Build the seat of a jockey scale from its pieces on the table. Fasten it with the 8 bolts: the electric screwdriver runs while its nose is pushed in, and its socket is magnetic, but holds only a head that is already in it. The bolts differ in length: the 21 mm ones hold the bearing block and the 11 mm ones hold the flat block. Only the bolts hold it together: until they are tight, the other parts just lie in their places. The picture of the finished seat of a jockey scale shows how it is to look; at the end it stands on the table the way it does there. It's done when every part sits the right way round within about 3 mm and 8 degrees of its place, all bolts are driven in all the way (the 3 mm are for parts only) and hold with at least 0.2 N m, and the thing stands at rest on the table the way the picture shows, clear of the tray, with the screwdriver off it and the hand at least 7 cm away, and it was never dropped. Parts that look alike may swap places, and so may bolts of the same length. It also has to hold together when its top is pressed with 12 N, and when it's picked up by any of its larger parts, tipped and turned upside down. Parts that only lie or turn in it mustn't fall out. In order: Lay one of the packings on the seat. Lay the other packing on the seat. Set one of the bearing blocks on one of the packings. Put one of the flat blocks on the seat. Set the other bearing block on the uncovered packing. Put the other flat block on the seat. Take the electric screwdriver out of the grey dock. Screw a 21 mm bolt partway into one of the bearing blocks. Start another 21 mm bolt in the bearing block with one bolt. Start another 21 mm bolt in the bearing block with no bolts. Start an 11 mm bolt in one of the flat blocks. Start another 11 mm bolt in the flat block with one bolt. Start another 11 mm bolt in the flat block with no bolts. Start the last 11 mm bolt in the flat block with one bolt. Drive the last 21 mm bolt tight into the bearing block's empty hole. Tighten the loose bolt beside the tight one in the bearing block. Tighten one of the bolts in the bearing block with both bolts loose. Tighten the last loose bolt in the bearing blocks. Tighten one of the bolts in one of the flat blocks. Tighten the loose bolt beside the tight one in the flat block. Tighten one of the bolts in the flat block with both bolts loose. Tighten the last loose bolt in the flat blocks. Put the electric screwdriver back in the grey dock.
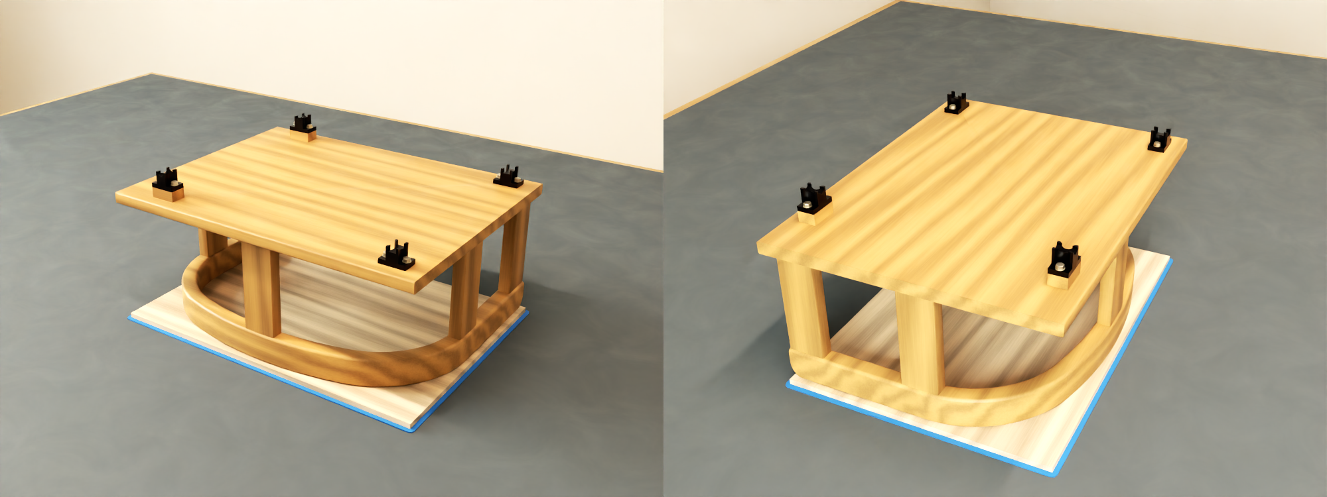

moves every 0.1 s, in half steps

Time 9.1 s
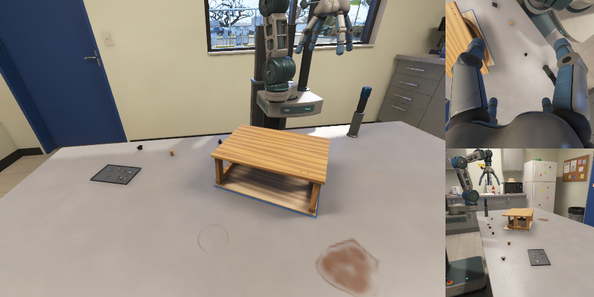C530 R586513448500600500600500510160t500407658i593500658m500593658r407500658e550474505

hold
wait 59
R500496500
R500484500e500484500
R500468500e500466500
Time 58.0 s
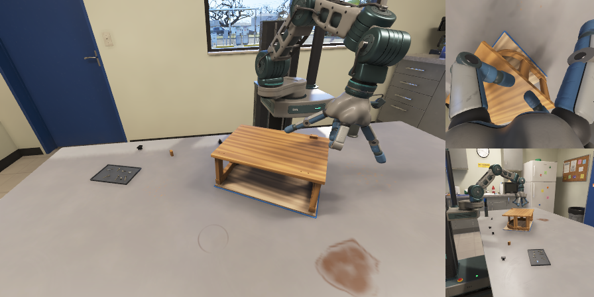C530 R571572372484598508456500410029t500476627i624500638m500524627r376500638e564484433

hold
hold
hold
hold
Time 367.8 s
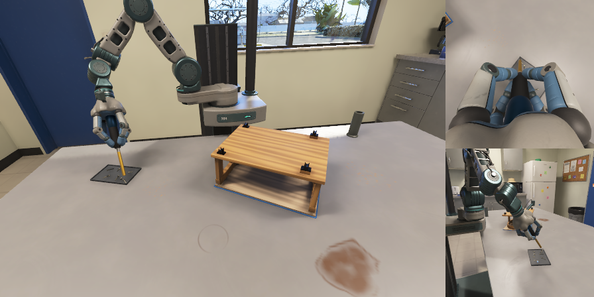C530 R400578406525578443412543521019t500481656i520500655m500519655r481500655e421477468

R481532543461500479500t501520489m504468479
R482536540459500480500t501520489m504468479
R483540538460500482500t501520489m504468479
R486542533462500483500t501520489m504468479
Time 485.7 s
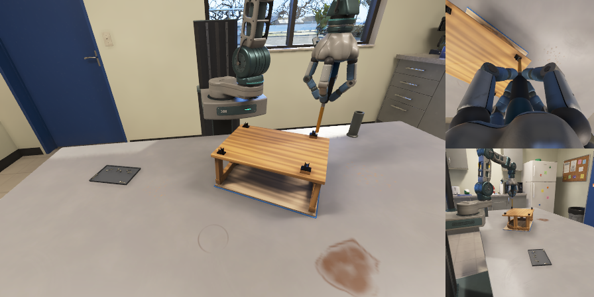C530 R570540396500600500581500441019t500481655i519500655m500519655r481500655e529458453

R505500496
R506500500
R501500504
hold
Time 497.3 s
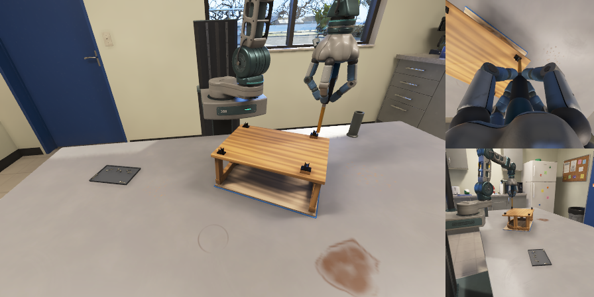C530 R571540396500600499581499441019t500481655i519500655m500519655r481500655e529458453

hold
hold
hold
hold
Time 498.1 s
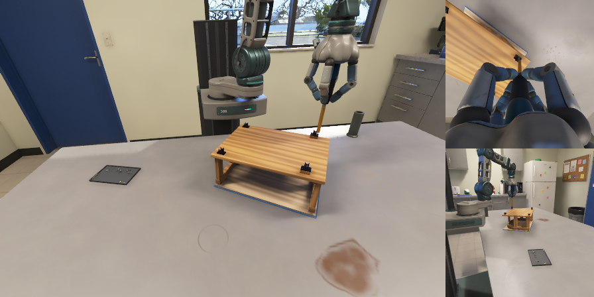C530 R571541396500600499581499441019t500481655i519500655m500519655r481500655e529458453

hold
hold
hold
hold
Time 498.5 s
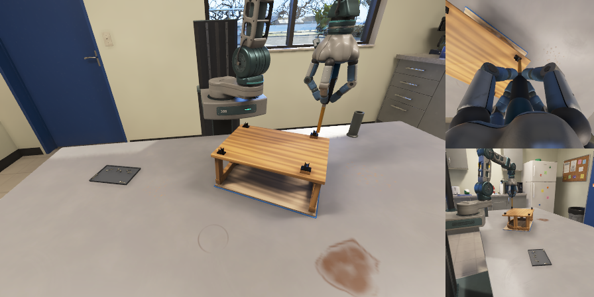C530 R571541396500600499581499441019t500481655i519500655m500519655r481500655e530458453

hold
hold
hold
hold
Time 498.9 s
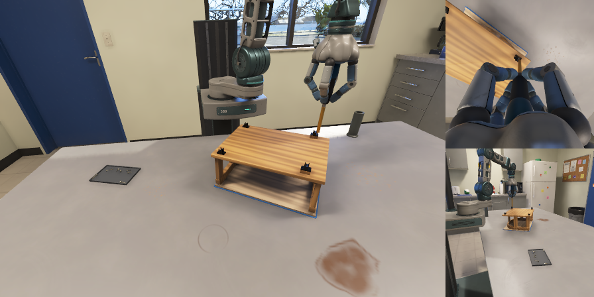C530 R571541396500600499581499441019t500481655i519500655m500519655r481500655e530458453

hold
hold
hold
hold
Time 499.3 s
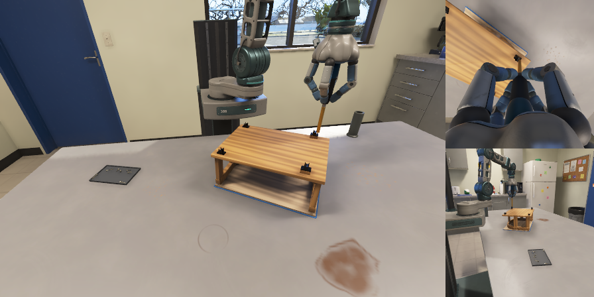C530 R571541396500600499581500441019t500481655i519500655m500519655r481500655e530458453

hold
hold
R498504501
R498496501
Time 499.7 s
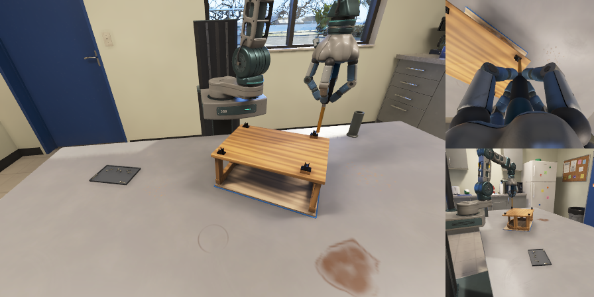C530 R571540396500600499581500441019t500481655i519500655m500519655r481500655e530458453

R500492500
R499496498
R499496498
hold
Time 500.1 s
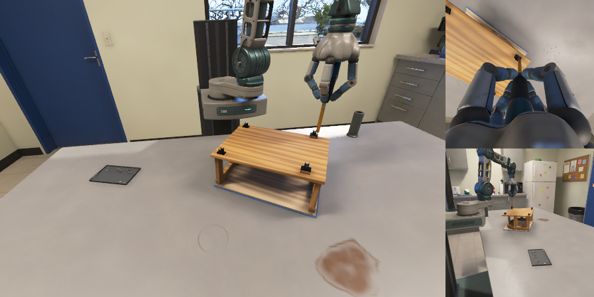C530 R571540396500600500581500441019t500481655i519500655m500519655r481500655e529458453

hold
hold
R502498501
hold
hold
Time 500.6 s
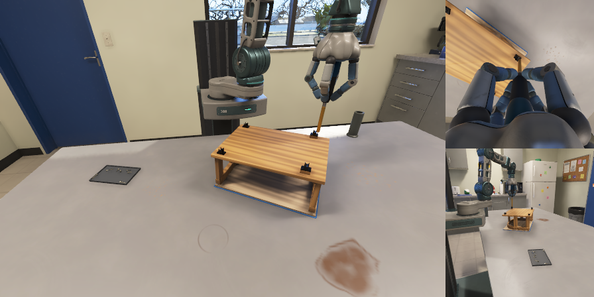C530 R571540396500600499581500441019t500481655i519500655m500519655r481500655e530458453

R498500501
R498502501
hold
hold
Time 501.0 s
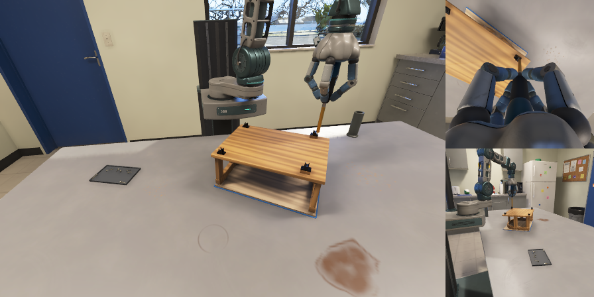C530 R571540396500600499581500441019t500481655i519500655m500519655r481500655e530458453

R500502500
hold
hold
hold
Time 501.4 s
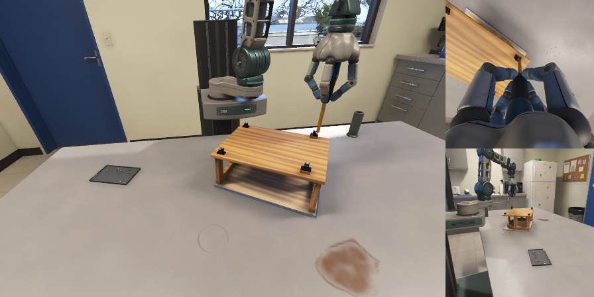C530 R571540396500600499581500441019t500481655i519500655m500519655r481500655e530458453

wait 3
R500500500
hold
R502498499
R501498502
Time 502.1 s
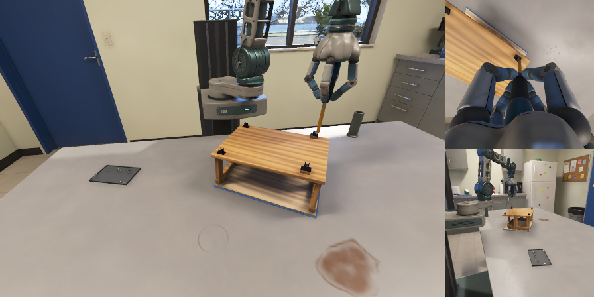C530 R571540396500600500581500441019t500481655i519500655m500519655r481500655e530458453

hold
R496498501
hold
R498498499
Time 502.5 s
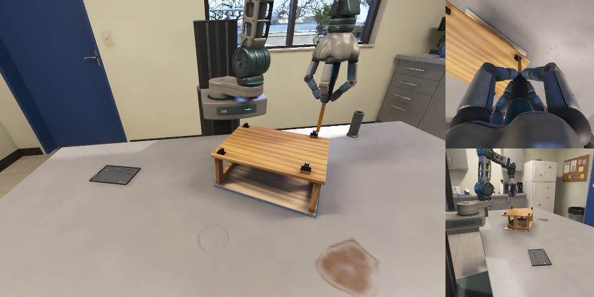C530 R571540396500600499581500441019t500481655i519500655m500519655r481500655e529458453

R499498496
R501498496
R503498497
R504498501
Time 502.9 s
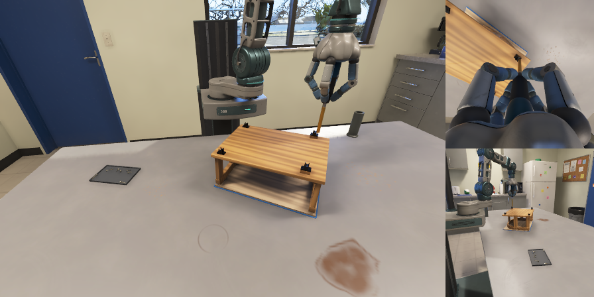C530 R571540395500600500581500441019t500481655i519500655m500519655r481500655e530458453

R503498503
R501498504
R497498505
R495500504
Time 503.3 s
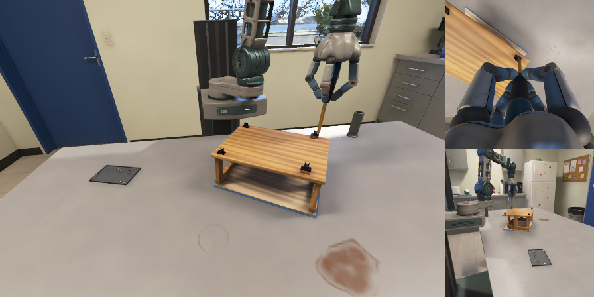C530 R571540396500600499581500441019t500481655i519500655m500519655r481500655e530458453

R494498500
R495498497
R498498494
R500498494
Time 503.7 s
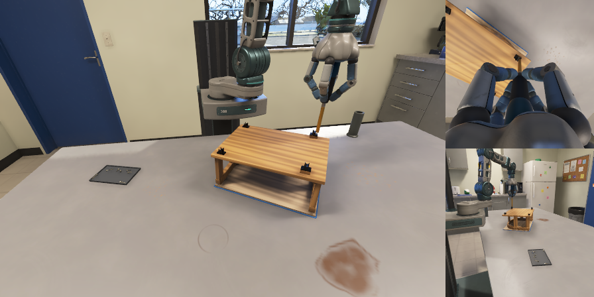C530 R571540396500600500581500441019t500481655i519500655m500519655r481500655e529458453

R503498497
R506498500
R505498503
R499500504
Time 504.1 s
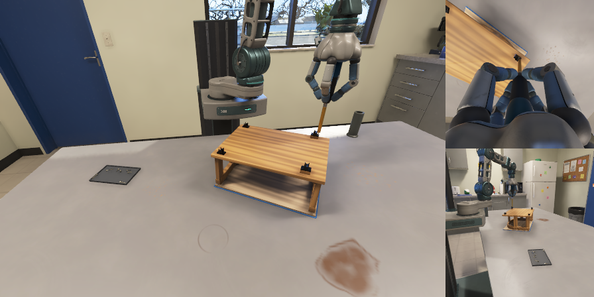C530 R572540395500600500581500441019t500481655i519500655m500519655r481500655e530458453

R495500504
hold
hold
hold
